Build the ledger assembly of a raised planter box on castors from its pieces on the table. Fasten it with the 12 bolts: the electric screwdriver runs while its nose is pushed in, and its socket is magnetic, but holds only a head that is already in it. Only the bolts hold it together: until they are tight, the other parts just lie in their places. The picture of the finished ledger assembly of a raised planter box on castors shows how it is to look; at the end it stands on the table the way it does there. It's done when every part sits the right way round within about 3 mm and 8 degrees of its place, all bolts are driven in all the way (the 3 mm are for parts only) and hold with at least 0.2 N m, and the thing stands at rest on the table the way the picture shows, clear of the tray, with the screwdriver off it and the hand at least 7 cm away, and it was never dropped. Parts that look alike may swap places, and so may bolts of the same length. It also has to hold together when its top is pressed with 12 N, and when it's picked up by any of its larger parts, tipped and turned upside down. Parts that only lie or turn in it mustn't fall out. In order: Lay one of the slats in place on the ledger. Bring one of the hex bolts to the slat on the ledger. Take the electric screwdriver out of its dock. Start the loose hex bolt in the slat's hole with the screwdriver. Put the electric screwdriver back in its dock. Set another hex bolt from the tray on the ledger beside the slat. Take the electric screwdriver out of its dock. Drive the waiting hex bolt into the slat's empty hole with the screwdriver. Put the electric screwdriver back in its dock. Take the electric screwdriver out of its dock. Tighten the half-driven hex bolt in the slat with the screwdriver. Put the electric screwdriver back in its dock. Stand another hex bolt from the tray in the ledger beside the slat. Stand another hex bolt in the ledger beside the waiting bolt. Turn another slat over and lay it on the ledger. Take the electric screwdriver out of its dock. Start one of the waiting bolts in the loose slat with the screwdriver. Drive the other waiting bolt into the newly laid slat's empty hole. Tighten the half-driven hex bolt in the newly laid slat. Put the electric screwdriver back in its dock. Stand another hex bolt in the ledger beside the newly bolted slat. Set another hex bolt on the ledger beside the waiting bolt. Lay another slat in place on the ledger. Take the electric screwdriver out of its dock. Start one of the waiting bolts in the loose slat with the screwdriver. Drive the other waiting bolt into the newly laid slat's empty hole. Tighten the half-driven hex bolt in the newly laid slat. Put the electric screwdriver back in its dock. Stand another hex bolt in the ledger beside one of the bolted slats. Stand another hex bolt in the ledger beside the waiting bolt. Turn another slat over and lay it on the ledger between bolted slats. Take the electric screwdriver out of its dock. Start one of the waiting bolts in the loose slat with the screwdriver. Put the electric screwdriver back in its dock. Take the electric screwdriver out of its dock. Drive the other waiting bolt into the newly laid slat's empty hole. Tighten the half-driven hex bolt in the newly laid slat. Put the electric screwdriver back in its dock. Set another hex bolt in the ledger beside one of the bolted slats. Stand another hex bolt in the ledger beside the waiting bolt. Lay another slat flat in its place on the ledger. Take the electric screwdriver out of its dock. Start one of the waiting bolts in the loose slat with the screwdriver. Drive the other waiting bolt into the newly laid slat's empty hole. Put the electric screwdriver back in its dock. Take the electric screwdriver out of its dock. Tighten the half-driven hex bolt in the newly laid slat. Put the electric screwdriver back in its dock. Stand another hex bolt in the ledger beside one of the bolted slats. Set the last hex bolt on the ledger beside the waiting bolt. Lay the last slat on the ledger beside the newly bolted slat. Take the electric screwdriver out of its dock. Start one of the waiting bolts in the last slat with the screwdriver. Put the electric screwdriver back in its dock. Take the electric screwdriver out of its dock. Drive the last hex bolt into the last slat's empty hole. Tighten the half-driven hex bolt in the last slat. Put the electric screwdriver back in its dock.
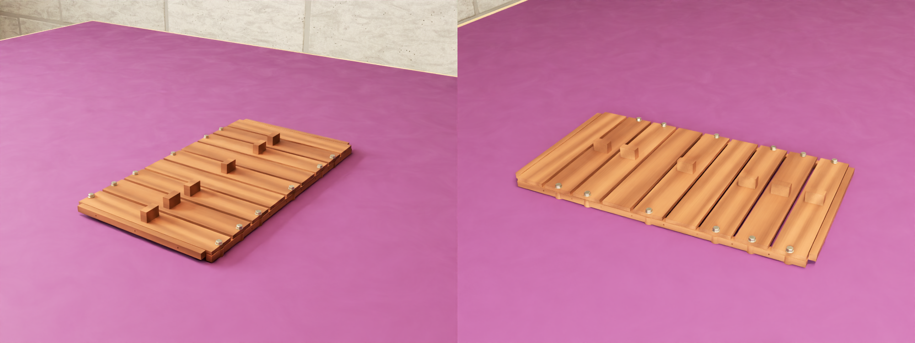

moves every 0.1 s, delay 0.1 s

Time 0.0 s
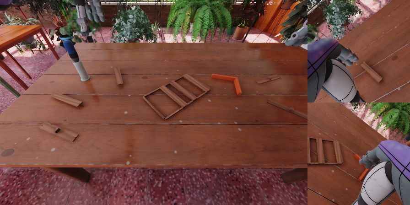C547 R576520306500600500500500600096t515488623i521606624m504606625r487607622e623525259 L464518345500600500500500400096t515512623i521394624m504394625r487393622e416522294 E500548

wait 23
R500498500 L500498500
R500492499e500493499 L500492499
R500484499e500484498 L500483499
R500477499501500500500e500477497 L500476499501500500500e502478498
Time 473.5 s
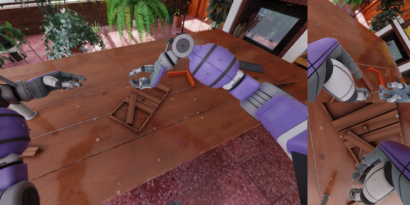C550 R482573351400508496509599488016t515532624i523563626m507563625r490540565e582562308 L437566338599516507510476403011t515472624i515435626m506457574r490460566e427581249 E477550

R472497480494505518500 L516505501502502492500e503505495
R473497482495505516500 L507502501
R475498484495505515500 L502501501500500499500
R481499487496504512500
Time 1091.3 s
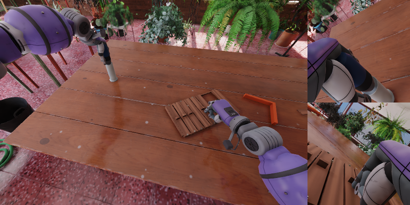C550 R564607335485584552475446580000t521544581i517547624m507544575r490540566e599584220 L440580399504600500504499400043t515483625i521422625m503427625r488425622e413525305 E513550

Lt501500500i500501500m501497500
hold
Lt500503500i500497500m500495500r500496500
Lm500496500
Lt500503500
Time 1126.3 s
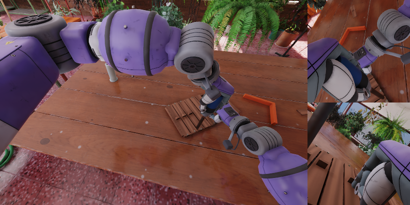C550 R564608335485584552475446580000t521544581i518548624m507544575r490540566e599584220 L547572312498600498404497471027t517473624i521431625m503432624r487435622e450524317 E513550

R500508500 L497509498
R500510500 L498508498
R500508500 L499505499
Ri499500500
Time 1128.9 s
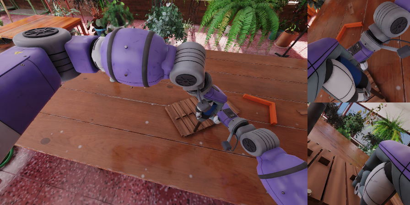C550 R564610336484583553476444580000t521544581i517549625m507544575r490540566e599584220 L546580312498600499404498471026t517474624i521432625m504433624r487435622e449530317 E513550

Ri500499500
Ri500497499
L499510501
hold
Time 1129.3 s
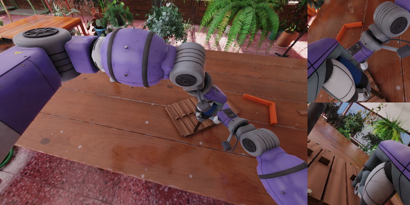C550 R564610336484583553476445580000t521544581i517549625m507544575r490540566e599584220 L546580312498600498404498471026t517474624i521432625m504433624r487435622e449530317 E513550

hold
Ri500497499
hold
hold
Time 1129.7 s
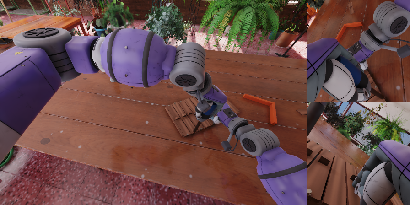C550 R564610336484583553476445580000t521544581i517548625m507544575r490540566e599584220 L546580312498600498404498471026t517474624i521432625m504433624r487435622e449530317 E513550

L499510500
Ri500496499
Lt498470489
Lt491471489i501518494m501504498
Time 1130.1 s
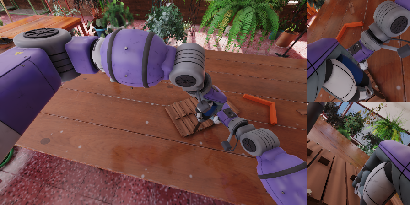C550 R564610336484583553476445580000t521544581i517548625m507544575r490540566e599584220 L546581312499600499405498470025t525473624i520431625m503435624r487435622e449530317 E513550

Lt496471489i501517495
Lm501506498
L499510501i499516495
Lt502470488
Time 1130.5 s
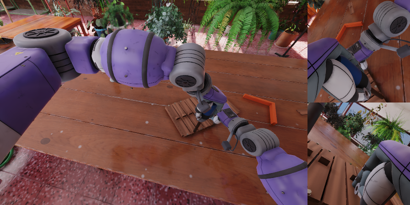C550 R564610336484583553476444580000t521544581i517548625m507544575r490540566e599584220 L546581312498600499405498470026t518474624i522432625m504433624r487435622e449530317 E513550

Lt500470489
hold
Ri501495498
hold
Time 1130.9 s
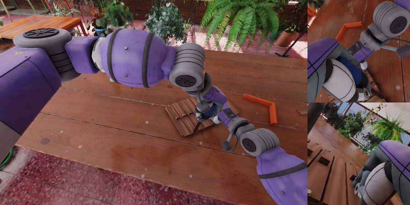C550 R564610336484583553476444580000t521544581i517548625m507544575r490540566e599584220 L546581312498600499404498471026t519474624i521432625m504433624r487435622e449530317 E513550

Le509595478
Ri501494498 L499507501
L496500503
L496497504498499498500
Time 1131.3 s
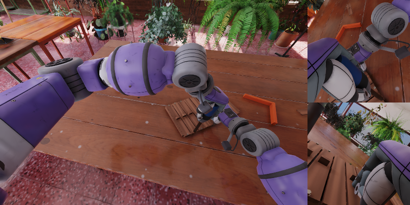C550 R564609336484583553476444579000t521544581i517548625m507544575r490540566e599584220 L547580311498600499404498472026t518474624i521432625m504433624r487435622e451549313 E513550

Ri501496498 L492499507495500494500i499517495
L487502512491500491500
L485504515488500488500
L485505516487500487500t501471489
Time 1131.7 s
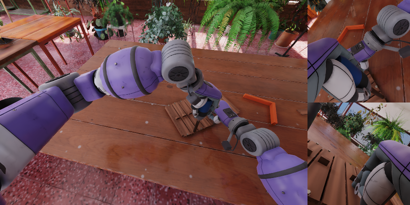C550 R564609336484583553476444580000t521544581i518547624m507544575r490540566e598584220 L543579314506599491405503470027t518473624i521431625m504432624r487435622e445554310 E513550

L484507517487500487500
Ri500498499 L484508516488500487500
L486508514489500488500
L490505510492499491500
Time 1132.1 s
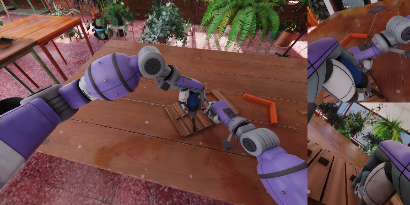C550 R564609336484583553476444580000t521544581i518546624m507544575r490540566e598584220 L537581319523594475406514469027t518473624i521431625m504432624r487435622e434560305 E513550

L495499505
R500505499 L501493500501500501500
R500502499 L508487495506500506500
R500499499 L513484490509500510500
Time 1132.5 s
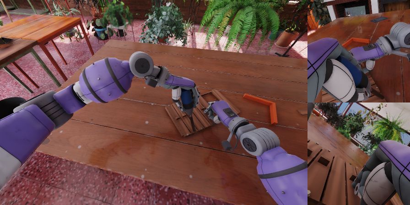C550 R564609336484583553476445580000t521544581i517546624m507544574r490540566e598584220 L534581322532589467408521467027t517473624i521431625m504432624r487435622e431562302 E513550

R500496499i500499500 L517478488511500513500
R501495499i500499500 L519478487513500514500m500508497e529472520
R501497500 L519486485513500514500
Ri500502501 L516494485512500513500
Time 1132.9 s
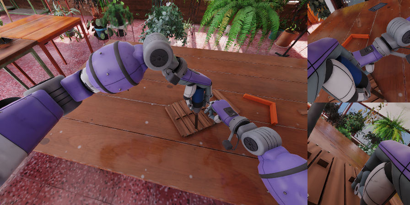C550 R564608335485584552475446580000t521544581i518545624m507544575r490540566e599584220 L540574318515597482405509470027t517473624i521431625m504432624r487435622e440553309 E513550

Ri499503501 L514496486511500511500
L511497490509500508500
L505498495504500504500
hold
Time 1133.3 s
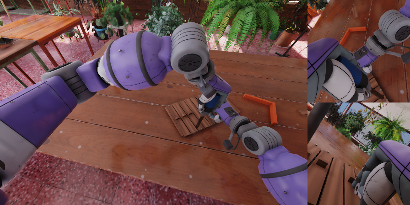C550 R564608335485584552475446580000t521544581i517547624m507544575r490540566e599584220 L546572313499600498405498470027t517473624i521431625m503432624r487435622e452547313 E513550

hold
hold
hold
hold
L500495500
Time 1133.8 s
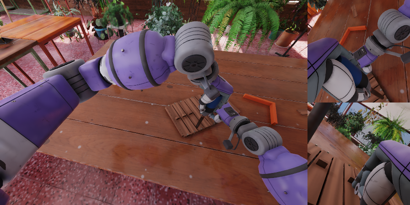C550 R564608335485584552475446580000t521544581i517548625m507544575r490540566e599584220 L546572312498600498405498470027t517473624i521431625m503432624r487435622e453546314 E513550

L499485501
L492476504500498500500
L479473508500493500500
L467473511500489500500
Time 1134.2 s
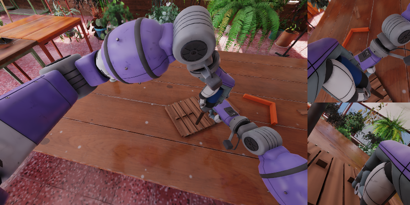C550 R564608335484584552475445580000t521544581i517548625m507544575r490540566e599584220 L543565313498600498405498468027t517473624i521431625m503432624r487435622e452543314 E513550

L461473513500488500500e468484500
L461476514499488500500
L459478517499486500500
L458484519499486500500
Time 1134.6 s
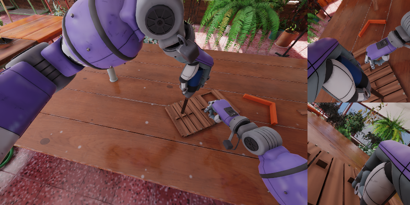C550 R564608335484584552475445580000t521544581i517548625m507544575r490540566e599584220 L530556318499600498412498453027t517473624i521431625m503432624r487435622e440538314 E513550

L456492521500486500500
L455498523500486501500
L455501524500486501500e463497485
L456501524499485500500
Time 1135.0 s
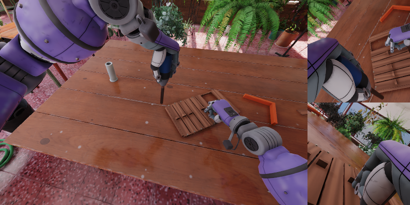C550 R564608335484584552475445580000t521544581i517548625m507544575r490540566e599584220 L508552328500600497425498434027t517473624i521431625m503432624r487435622e424536310 E513550

L455500524500485500500m501508497
L458499525500486500500
L461499530500486501500
L464499534500486501500
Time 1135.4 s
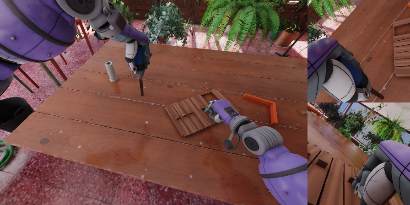C550 R564607335484584552475446580000t521544581i517548625m507544575r490540566e599584220 L492552338501600496439498421027t517473624i521431625m503432624r487435622e410535302 E513550

L465498539500487500500
L468498539500488500500e494495496
L468498540500487500500
L469499538500487500500
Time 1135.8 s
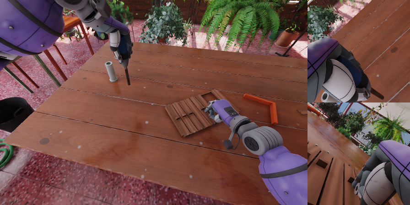C550 R564607335485584552475446580000t521544581i517548625m507544575r490540566e599584220 L475552356502600496458497409026t517473624i521431625m503432624r487435622e406534299 E513550

L468500538500487500500
L468499538501487501500
L469498538501487501500
L471497539501488500500
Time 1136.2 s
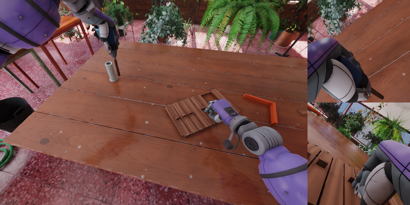C550 R564608335485584552475446580000t521544581i517548625m507544575r490540566e599584220 L462552370502600495474496403026t517473624i521431625m503432624r487435622e407533300 E513550

L473496539501488500500
L473495539500488500500
L476494538500489500500e520487513
L480494534501490501500
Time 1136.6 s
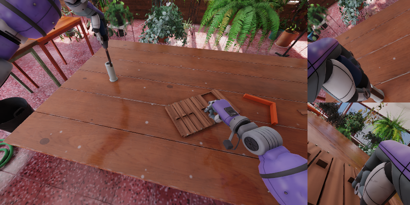C550 R564608335485584552475446580000t521544581i517548625m507544575r490540566e599584220 L448551389504600495494495400026t517473624i521432625m503432624r487435622e413530304 E513550

L485494526501493501500
L490495517501495501500
hold
L501498502
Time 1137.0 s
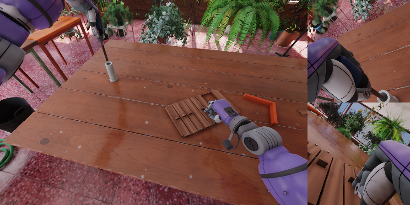C550 R564608335485584552475446580000t521544581i517548625m507544575r490540566e599584220 L442549399504600496504495400026t517473624i521432625m503432624r487435622e420525309 E513550

hold
hold
hold
L500499500
L500501501
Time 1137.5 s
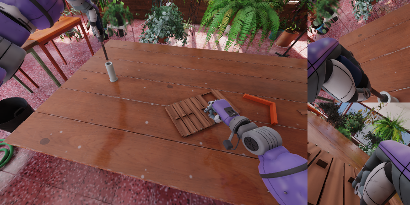C550 R564608335485584552475446580000t521544581i517548625m507544575r490540566e599584220 L442549399503600496504496400026t517473624i521432625m503432624r487435622e421525309 E513550

L500503501
L500505501
L499504501
L499504501
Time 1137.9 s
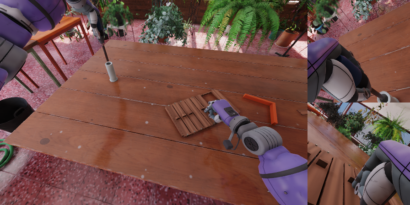C550 R564608335485584552475446580000t521544581i517548625m507544575r490540566e599584220 L442551399503600496504496400026t517473624i521432625m503432624r487435622e421526309 E513550

L500504501
L500504501
L500504501
L500504500
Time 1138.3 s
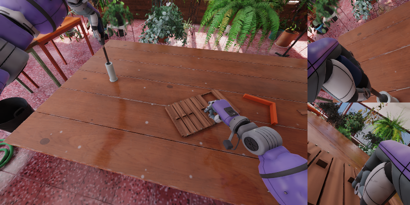C550 R564608335485584552475446580000t521544581i517548625m507544575r490540566e599584220 L442553400503600496504496400026t517473624i521432625m503432624r487435622e421527309 E513550

L500504500
L499504500
L499505500
L500504500
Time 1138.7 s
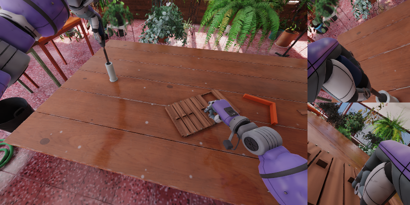C550 R564608335485584552475446580000t521544581i517548625m507544575r490540566e599584220 L442556400503600496504496400026t517473624i521432625m503432624r487435622e421528309 E513550

L501502500
hold
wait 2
Li499518494
L500502499
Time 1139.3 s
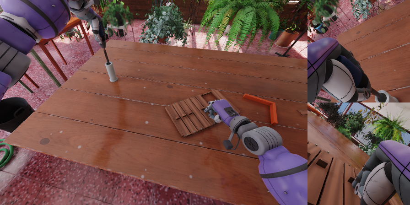C550 R564608335485584552475446580000t521544581i517548625m507544575r490540566e599584220 L442557400503600496504496400026t517473624i521432625m503432624r487435622e421529309 E513550

L500510499
L500517500
L500521500
L501522500
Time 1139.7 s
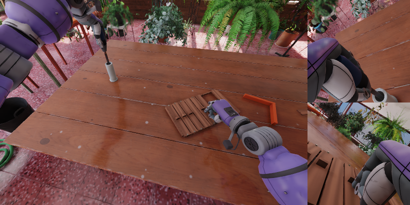C550 R564608335485584552475446580000t521544581i517548625m507544575r490540566e599584220 L442561400503600496504496400026t517473624i520432625m503432624r487435622e420531308 E513550

L501524500
L502523500
L501519499
L500514499
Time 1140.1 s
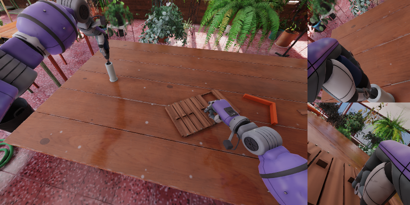C550 R564608335485584552475446580000t521544581i517548625m507544575r490540566e599584220 L442572400503600496504496400026t517473624i520432625m503432624r487435622e420536307 E513550

L499507499
L500501500
hold
hold
hold
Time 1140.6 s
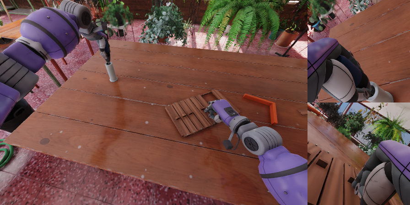C550 R564608335485584552475446580000t521544581i517548625m507544575r490540566e599584220 L442576400503600496504496400026t517473624i520432625m503432624r487435622e419538307 E513550

L500501499
L499503499500500499500e496499498
L498505499
L498504500
L500504499
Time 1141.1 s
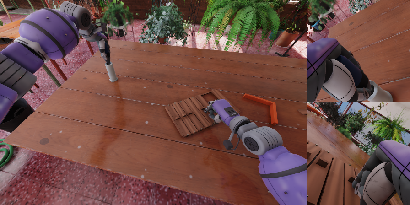C550 R564608335485584552475446580000t521544581i517548625m507544575r490540566e599584220 L442577400504600496504496400026t517473624i520432625m503432624r487435622e418538306 E513550

L500504499
L500499500
hold
L500499500
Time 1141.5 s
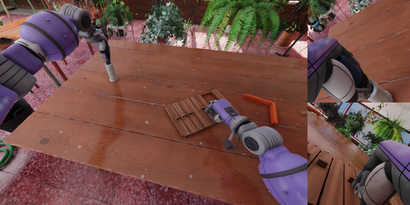C550 R564607335485584552475446580000t521544581i517548625m507544575r490540566e599584220 L442578400504600497504497400026t517473624i520432625m503432624r487435622e418539306 E513550

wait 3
L500500500t501474491i500516496m501507498
Lt500488497i500507498m501503499
L500500500500499501500t500501500i500499500m500499500
Lr500499500
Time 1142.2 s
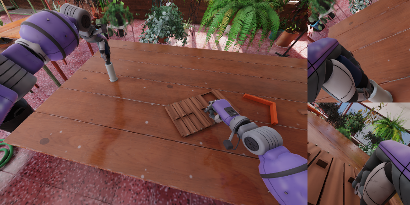C550 R564607335485584552475446580000t521544581i517548625m507544575r490540566e599584220 L442578400504600496504496400027t517473624i520432625m503432624r487435622e418538306 E513550

Lt500501500i499498500m500498500r500498500
Lt500501500i500498500m500498500r500497500
Lt500503500i500496500m500496500r500495500
Lt499511499i500491500m500491500r500488500
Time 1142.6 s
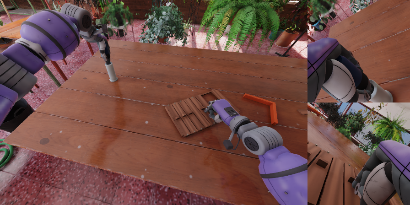C550 R564607335485584552475446580000t521544581i517548625m507544575r490540566e599584220 L442578400503600496505496400032t517476624i520429625m503430624r487433622e418538306 E513550

Lt498511500m500492501r500488500
Li501496500m501495501
Lt498503500i501500500r500498500
Lt499506500i501496500m501495500r501495500
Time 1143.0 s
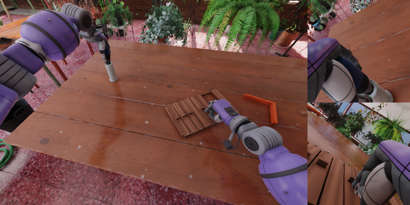C550 R564607335485584552475446580000t521544581i517548625m507544575r490540566e599584220 L442578400503600496505496400051t516487624i520421625m503421625r487421622e418538306 E513550

Lt499506500
hold
L500500500
L500493500
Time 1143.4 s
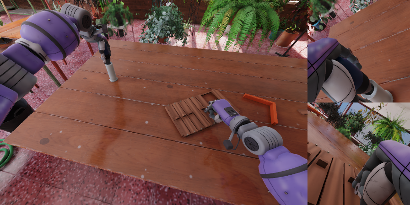C550 R564607335485584552475446580000t521544581i517548625m507544575r490540566e599584220 L442578400503600496505496400060t515492624i521417625m504417625r488417622e418538306 E513550

L501483499t500499500
L501473500t500497500
L500465500
L500461500
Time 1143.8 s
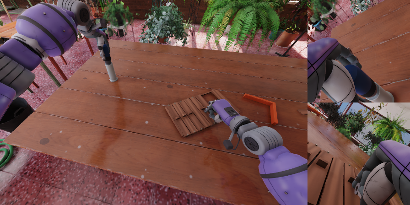C550 R564607335485584552475446580000t521544581i517548625m507544575r490540566e599584220 L442572400503600496505496400061t514492624i521417625m504416625r488416622e418536307 E513550

L499462500
L499468500
L500475500t500499500
L501486500
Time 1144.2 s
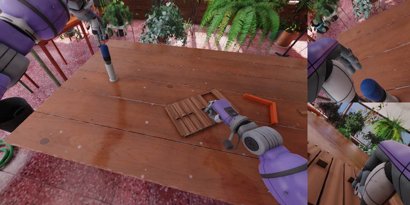C550 R564607335485584552475446580000t521544581i517548625m507544575r490540566e599584220 L442556400503600496505496400059t515491624i521417625m504416625r488416622e420529309 E513550

hold
hold
hold
hold
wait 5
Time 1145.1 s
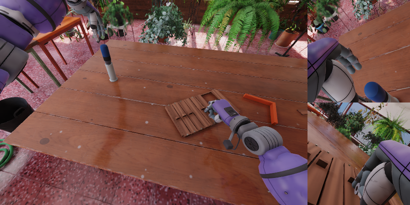C550 R564607335485584552475446580000t521544581i517548625m507544575r490540566e599584220 L442552400503600496505496400058t515490624i521417625m504416625r488416622e421527309 E513550

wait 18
Lt500503501i499495501m500508498r500503499
Lt500511501i497487501m500522487r500519493
Lt500518500i495484500m501537465r501536476
Lt500518498i495484498m502530457r502538454
Lm502515466r501523454
